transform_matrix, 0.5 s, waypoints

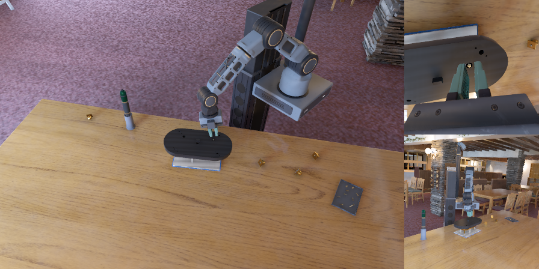R -22 -484 140, 19 6 -98, 68 71 18, 13. Base. Camera 581 -1153 1088, -48 48 -73, 69 72 1
matrix: -0.703 0.685 0.191 -0.022 0.705 0.707 0.059 -0.484 -0.095 0.175 -0.980 0.140; gripper: 0.013
base: 0.000 0.000 0.000

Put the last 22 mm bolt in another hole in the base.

matrix: -0.931 0.339 0.138 0.106 0.352 0.932 0.088 -0.511 -0.099 0.130 -0.987 0.141
